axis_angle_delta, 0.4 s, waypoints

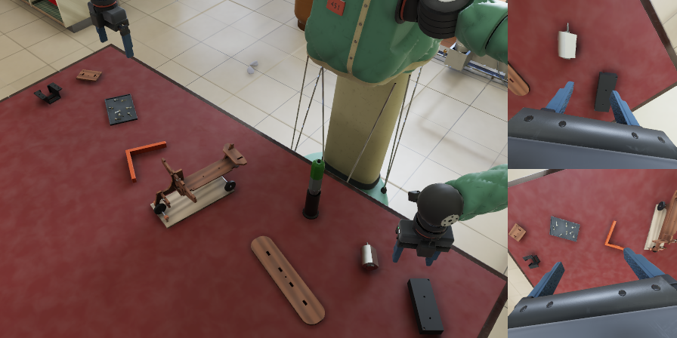R 665 -447 346, 0 0 -100, 0 100 0, 110. L 591 511 131, 0 0 -100, -56 83 0, 67. Camera 1254 583 1057, -51 -44 -74, -65 76 0

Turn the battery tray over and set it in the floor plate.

right position: 0.0 0.0 0.0
left position: -0.4 6.0 -7.0; rotation: -0.01 0.02 1.00 6.4
